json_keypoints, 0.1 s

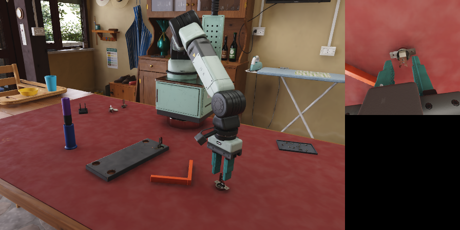R 453 364 817, -1 0 -100, 37 93 0, 34. Camera 1125 572 1240, -82 -47 -33, -51 86 2
{"arm": {"points": [454.2, 364.5, 937.3, 443.2, 339.4, 817.4, 463.5, 389.6, 817.2]}}

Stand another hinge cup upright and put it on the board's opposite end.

{"arm": {"points": [454.0, 364.5, 928.1, 443.1, 339.5, 808.2, 463.4, 389.7, 808.1]}}
